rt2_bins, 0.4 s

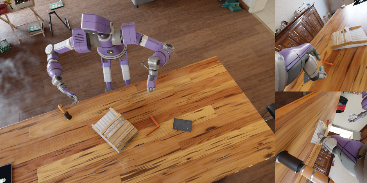R 477 -344 907, 90 -11 -42, 6 99 -12, 0, tips 65 96 79, 23 81 105, 5 84 111, -13 78 106. L 482 300 1023, 0 1 -100, -97 26 0, 13, tips 17 -27 106, 18 -67 108, 7 -44 74, -10 -40 66. Base. Camera 1366 232 2397, -54 -2 -84, 8 99 -7

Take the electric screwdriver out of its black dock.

0 157 108 127 128 128 128 255 128 128 128 128 128 128 128 128 128 128 128 128 128 128 128 128 128 128 221 128 128 128 128 128 128 128 128 128 128 128 128 128 128 128
